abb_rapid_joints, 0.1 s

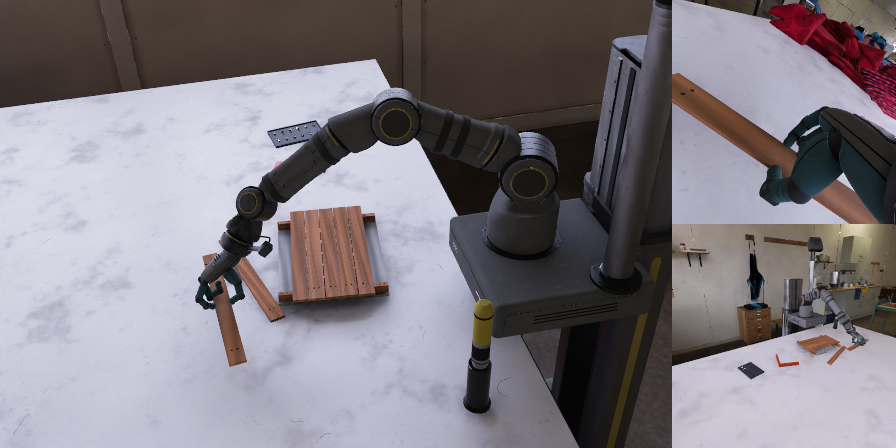R joints 18 59 13 69 34 26 -46, 655 -13 821, -4 26 -97, 99 15 0, 17, tips 14 18 91, 14 58 92, 6 38 52. Torso joints 532. Base. Camera 548 1095 1802, -9 -80 -59, -98 16 -6
MoveAbsJ [18.4,59.4,13.5,68.8,33.9,25.7,-45.8], vmax, fine, tool0;
g_MoveTo 17.3;
Set_thumb [14.3,18.2,91.1];
Set_index [14.0,58.0,92.3];
Set_middle [5.7,38.2,52.2];
Set_torso [531.6];
Set_base [0.0,0.0,0.0];

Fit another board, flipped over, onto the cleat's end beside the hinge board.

MoveAbsJ [18.3,58.9,13.3,69.0,33.9,26.0,-45.5], vmax, fine, tool0;
g_MoveTo 2.2;
Set_thumb [14.7,29.0,86.2];
Set_index [16.6,45.6,86.7];
Set_middle [5.7,38.2,52.1];
Set_base [0.2,0.2,0.0];
